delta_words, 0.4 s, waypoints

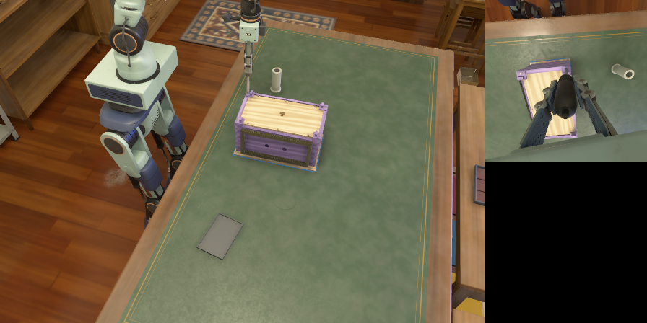R 17 938 1220, -2 100 0, 11 0 99, 30. Base. Camera 2000, 0 77 64, 100 1 0

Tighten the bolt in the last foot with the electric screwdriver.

R left 1 down 3 near 1 tipaway 0 close 29 B500500500
